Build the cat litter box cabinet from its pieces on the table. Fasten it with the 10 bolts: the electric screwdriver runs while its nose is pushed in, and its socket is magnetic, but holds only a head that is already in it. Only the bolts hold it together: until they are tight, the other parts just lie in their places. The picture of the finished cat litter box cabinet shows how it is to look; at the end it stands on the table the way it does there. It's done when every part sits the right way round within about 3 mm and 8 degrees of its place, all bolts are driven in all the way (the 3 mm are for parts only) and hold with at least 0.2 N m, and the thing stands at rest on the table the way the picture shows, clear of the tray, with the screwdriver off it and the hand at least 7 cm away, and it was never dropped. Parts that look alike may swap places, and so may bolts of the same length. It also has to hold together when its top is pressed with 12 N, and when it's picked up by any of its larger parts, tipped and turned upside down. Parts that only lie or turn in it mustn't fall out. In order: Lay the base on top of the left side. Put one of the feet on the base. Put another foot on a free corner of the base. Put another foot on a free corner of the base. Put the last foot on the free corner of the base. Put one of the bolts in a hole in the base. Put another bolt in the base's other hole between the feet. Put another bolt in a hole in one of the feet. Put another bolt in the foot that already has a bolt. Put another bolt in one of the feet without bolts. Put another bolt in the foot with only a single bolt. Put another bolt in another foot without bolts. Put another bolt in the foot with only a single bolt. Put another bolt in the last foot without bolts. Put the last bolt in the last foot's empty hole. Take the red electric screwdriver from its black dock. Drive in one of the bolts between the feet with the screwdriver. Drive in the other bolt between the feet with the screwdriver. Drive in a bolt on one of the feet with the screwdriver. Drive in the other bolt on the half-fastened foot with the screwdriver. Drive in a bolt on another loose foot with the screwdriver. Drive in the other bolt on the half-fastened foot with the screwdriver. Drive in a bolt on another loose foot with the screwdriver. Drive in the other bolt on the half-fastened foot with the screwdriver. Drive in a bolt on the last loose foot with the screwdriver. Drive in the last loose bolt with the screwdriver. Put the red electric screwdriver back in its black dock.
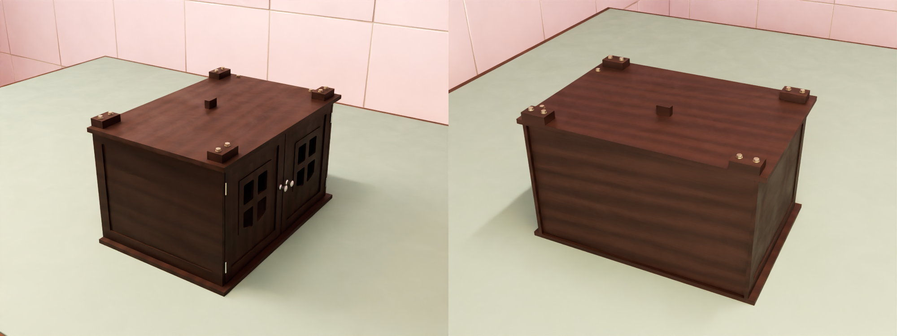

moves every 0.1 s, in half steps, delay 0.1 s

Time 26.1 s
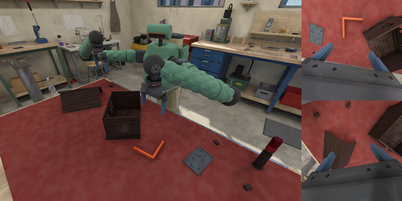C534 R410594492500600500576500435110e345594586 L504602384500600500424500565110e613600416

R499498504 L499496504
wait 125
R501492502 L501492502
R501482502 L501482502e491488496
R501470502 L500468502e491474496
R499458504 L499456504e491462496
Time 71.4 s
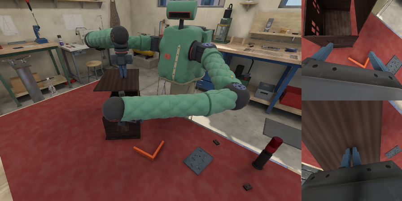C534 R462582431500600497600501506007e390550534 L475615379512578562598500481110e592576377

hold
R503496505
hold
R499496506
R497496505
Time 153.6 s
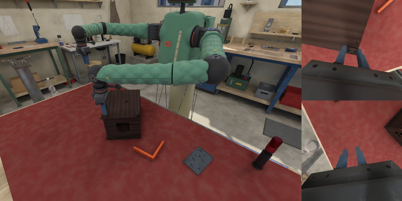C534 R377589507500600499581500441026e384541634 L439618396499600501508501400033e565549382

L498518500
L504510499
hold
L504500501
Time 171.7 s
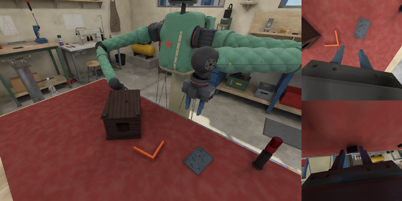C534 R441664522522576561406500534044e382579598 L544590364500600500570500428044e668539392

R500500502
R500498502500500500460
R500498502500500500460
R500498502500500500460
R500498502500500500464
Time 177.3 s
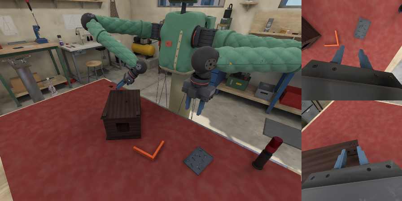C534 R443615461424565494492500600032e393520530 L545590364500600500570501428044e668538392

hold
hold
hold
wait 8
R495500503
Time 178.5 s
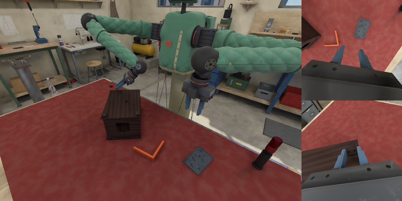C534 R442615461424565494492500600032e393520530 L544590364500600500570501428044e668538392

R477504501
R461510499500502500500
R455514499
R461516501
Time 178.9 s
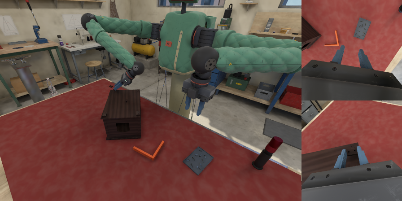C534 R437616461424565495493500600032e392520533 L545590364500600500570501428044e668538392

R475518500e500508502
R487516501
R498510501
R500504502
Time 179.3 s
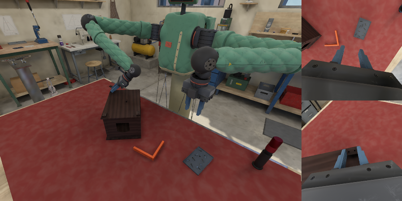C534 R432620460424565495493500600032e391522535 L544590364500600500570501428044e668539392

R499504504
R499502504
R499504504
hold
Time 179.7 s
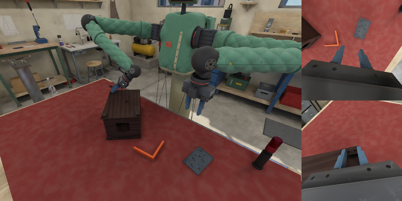C534 R432621460424564495493500600032e391522535 L545589364500600500570501428044e668539392

hold
hold
hold
hold
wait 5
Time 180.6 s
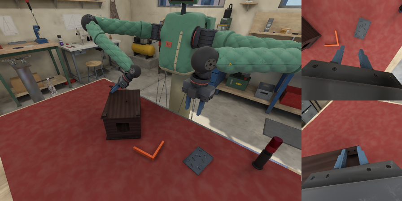C534 R432621460424564495493500600032e391522535 L544590364500600500570501428044e668539392

R500502502
hold
R500502502500500500500
R500500502
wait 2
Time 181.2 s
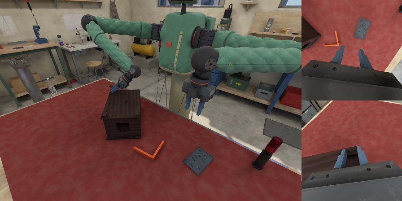C534 R432621460424564495493500600032e391523535 L545590364500600500570501428044e668539392

hold
R501500502
hold
R501500504
hold
R499500506
hold
R497500505
R497500503
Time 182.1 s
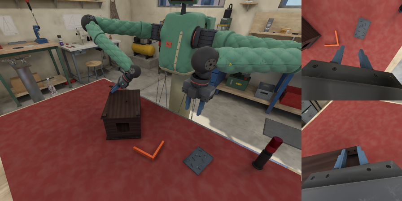C534 R432621460424564495493500600032e390523535 L545590363500600500570501428044e668539392

R498500501
hold
R500498502
R501498502
R501500504
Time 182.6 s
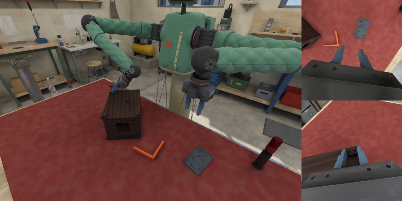C534 R432621460424565495493500600032e390523535 L544590364500600500570500428044e668539392

hold
hold
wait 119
R500500502500500500515
R500500502500500500511
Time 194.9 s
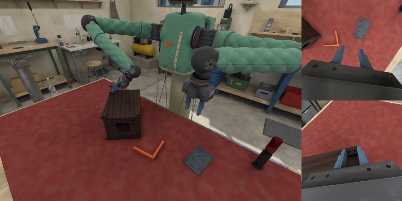C534 R432621460424564495493500600032e391523535 L545590364500600500570501428044e668539392

hold
hold
R501494504
R501482504
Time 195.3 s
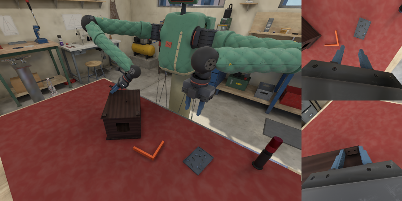C534 R432622460424564495493500600043e391523535 L544590363500600500570501428044e668539392

R499468506
R492464523497502495500
R483470543495506488500e478486558
R473484570492510484500
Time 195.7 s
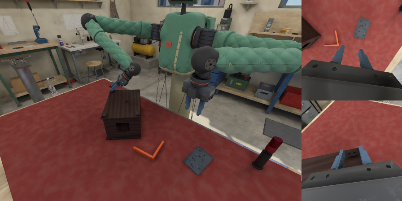C534 R432617462424565495494501600043e389520539 L545590363500600500570501428044e668539392

R466496591491512479504
R464506600489512477500e458518634
R464506598490514475500
R467506595491514477500
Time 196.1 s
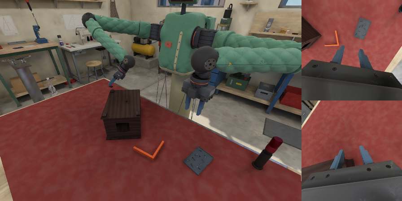C534 R426615479434575495502508600047e381521564 L544589364500600500570500428044e668538392

R466510599491514477500e482526650
R465510596491514477500
R465514596493516476500
R465524594493516476500e510534646
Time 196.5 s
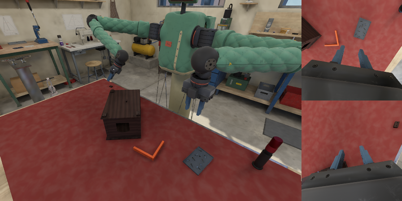C534 R419617498447585496514514598047e378525596 L545590364500600500570501428044e668538392

R465530594493516478500
R467540595495516476500e529558647
R468548591495516476500
R469550587495516476500
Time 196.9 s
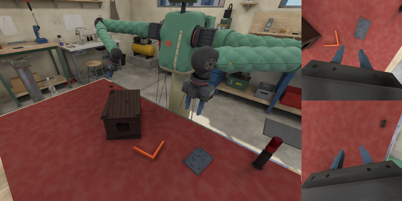C534 R412624518461592497527515595047e383534629 L544590364500600500570501428044e668538392

R472546584497518479500
R472552584497518479500
R472552584497518477500
R472552584497518477500
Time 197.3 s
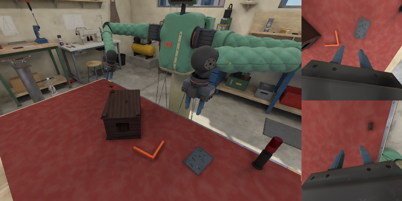C534 R406634535477597498541512590047e393544655 L544589364500600500570500428044e668539392

R473548580499516479500
R475548576501516480500
R478546567500514482500
R484544550501512486500
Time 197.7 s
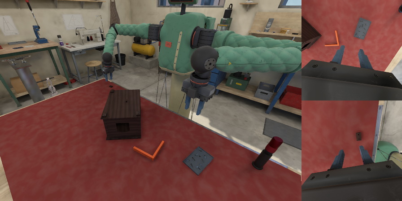C534 R400645552493600498553505584047e404548672 L544589364500600500570500428044e668539392

R491540531500508492500
R499524512
R501508504
R502498500500500500500
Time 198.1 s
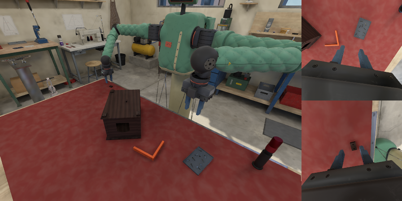C534 R398654559500600499558501581047e407549676 L544589364500600500570500428044e668539392

hold
hold
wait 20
R504504501500500500483
R510522500500498500500
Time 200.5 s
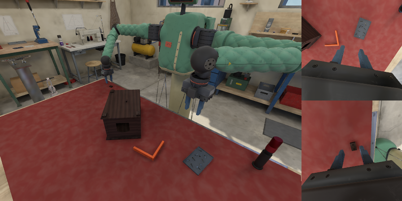C534 R398654559500600499558501581047e407549676 L544589364500600500570500428044e668539392

R513538499
R513546499502496500500
R508540500
R506532501
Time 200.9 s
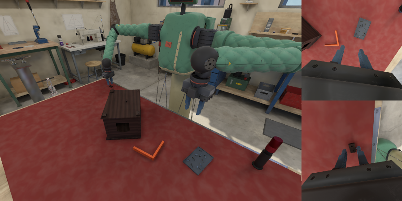C534 R399661559500600499557501582030e404549672 L544589364500600500570500428044e668539392

R504520501498500500500
hold
hold
R500496500500500500470
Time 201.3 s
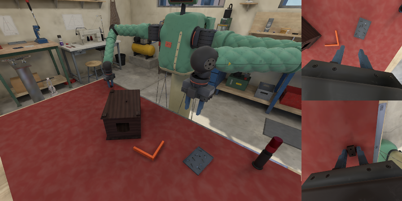C534 R400666559500600499557501582030e402549670 L544589364500600500570500428044e668539392

hold
hold
hold
hold
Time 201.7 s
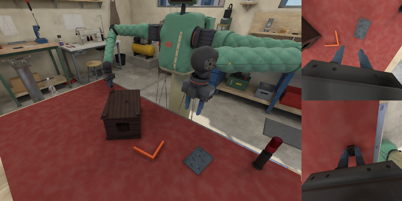C534 R400666559500600499557501582020e402549670 L544589364500600500570500428044e668539392

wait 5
R502496500
R507478498500496500500
R512456493500492500500
R524446479500482500500
R536452461500470500500
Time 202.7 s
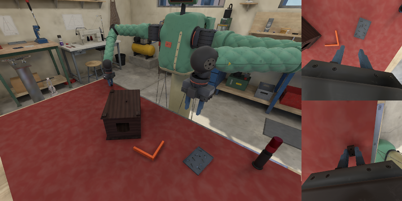C534 R401661558500600499553501585020e403549671 L544589364500600500570500428044e668539392

R545458449500462500500
R550464446500460500500
R549468448500460500500
R552468447500460500500
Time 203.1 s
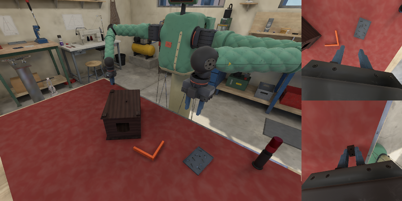C534 R411653547500600499529501596020e399548665 L544590364500600500570500428044e668539392

R550468446500462500500e460490427
R550470446500462500500
R549472448500462500500
R550472446500462500500
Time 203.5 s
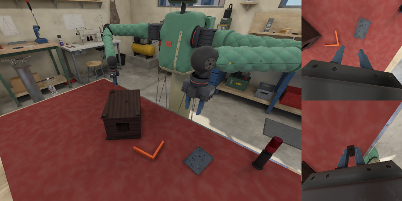C534 R421647536500600500501500600020e391547652 L544589364500600500570500428044e668538392

R550470446498462500500e467490416
R550470446498462500500
R549470448500462500500
R551470449500460500500
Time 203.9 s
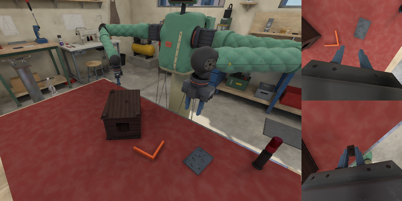C534 R431641524500600499473501596020e385545637 L544590364500600500570500428044e668539392

R549470448500460500500e475484406
R548472448500462498500
R548470446500462498500
R548474448498462500500e486484404
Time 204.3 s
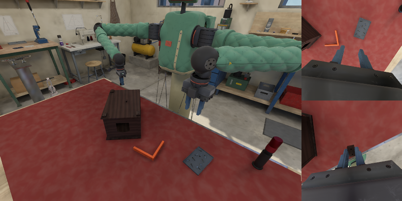C534 R440635513501600500447500585020e380542618 L544590364500600500570500428044e668538392

R550470446498460500500 Le491506496
R551470449500460500500e493480400
R551472451500462500500 Le489512495
R548464446498462500500e501474402
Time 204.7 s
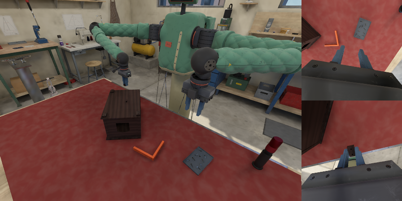C534 R451630501500600500425500566020e377539599 L545590364500600500570501428044e668539392

R548470448500462500500 Le489494493
R548470448500460500500
R549476450500460498500
R550468446499460498500
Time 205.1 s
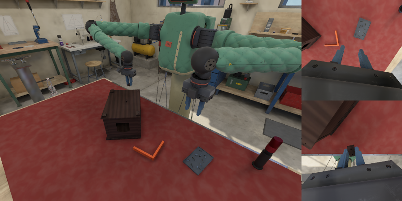C534 R460624490500600501409500542020e378534580 L545590364500600500570501428044e668538392

R549468448498462500500e517480412
R549470450498462500500
R547470450498462500500
R547474452500462500500
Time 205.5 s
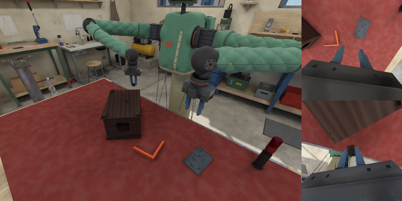C534 R470618478501600500401501515020e381529562 L545590363500600500570501428044e668538392

R541484456500468500500e524490426
R533496465500476500500
R519502482498486500500
hold
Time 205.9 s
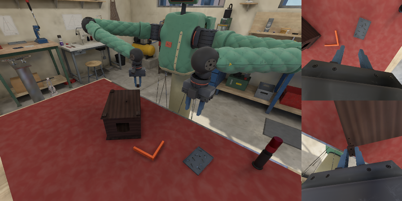C534 R478616469500600501400500494020e385527547 L545590363500600500570501428044e668538392

hold
hold
R501498502
hold
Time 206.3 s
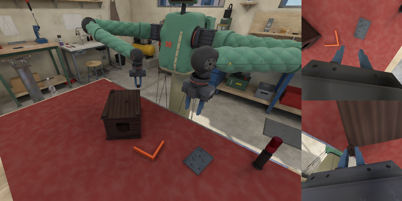C534 R478616469501600500400501493020e385527547 L544589364500600500570500428044e668538392

hold
hold
hold
hold
hold
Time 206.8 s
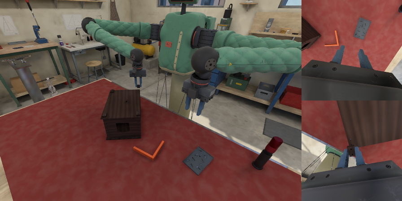C534 R478616468501600500400501493020e385527546 L545590363500600500570501428044e668538392

hold
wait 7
R499504494
R501514480
R501522478
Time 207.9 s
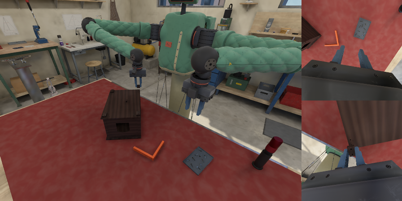C534 R478616468501600500400501493020e385528546 L545590364500600500570500428044e668538392

R499522485500498500500
R499516496
R500508502
R501504504
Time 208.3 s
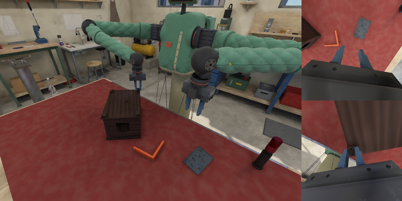C534 R478621464501600500400501492020e386531542 L544590363500600500570501428044e668538392

R501502504
R501502502
R500502502
hold
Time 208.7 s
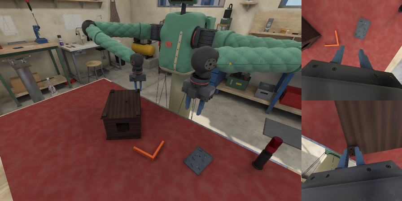C534 R478622464501600500400501492020e386531542 L545589364500600500570500428044e668538392

hold
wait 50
R500498502500500500514
R500498502500500500510
hold
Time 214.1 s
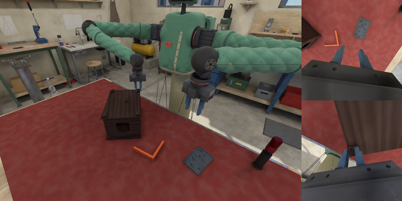C534 R478622464501600501400501492030e386532542 L544590364500600500570501428044e668538392

hold
R501492504 L501502504496496499500
R501476504 L503516505493484496500
R492462506e498480508 L504530507488472491500
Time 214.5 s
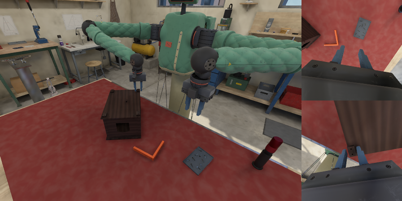C534 R478622464501600501400501492030e386531542 L545591364500600499571499430044e668538392

R472460514 L506536508486468490500
R447464524 L504538509483468492500
R422472535 L506538510483468492500
R408478540e475494595 L504532509483468492468
